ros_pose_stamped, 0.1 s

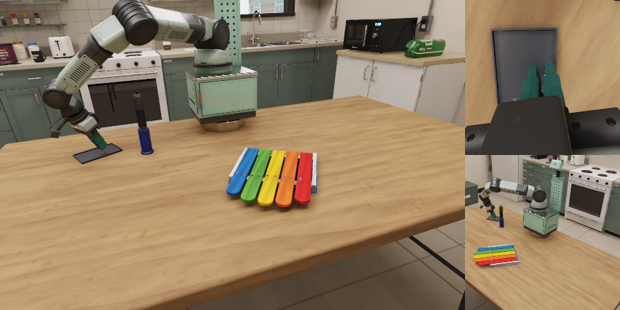R 125 -496 43, -23 33 -91, 82 57 0, 8. Camera 1168 -337 431, -86 28 -43, 32 95 -4
pose: {position: {x: 0.1252, y: -0.4964, z: 0.0425}, orientation: {x: -0.451, y: -0.868, z: -0.096, w: 0.184}}
gripper: {position: 0.0084}

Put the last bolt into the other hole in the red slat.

pose: {position: {x: 0.1252, y: -0.4965, z: 0.0420}, orientation: {x: -0.451, y: -0.867, z: -0.098, w: 0.189}}
gripper: {position: 0.0092}
